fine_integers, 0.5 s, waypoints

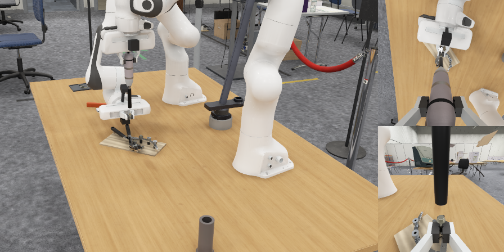R 419 29 873, 0 100 -2, 100 0 0, 4. L 420 39 1099, 0 -1 -100, -98 -18 0, 32. Camera 856 1509 1522, -39 -83 -41, -91 41 4
41939,2916,87259,-12277,-12172,-12004,364,42022,3912,109913,24046,-20097,83,3240

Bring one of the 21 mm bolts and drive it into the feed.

41930,2933,87267,-12275,-12162,-12005,0,42076,3921,108084,24096,-20137,29,0
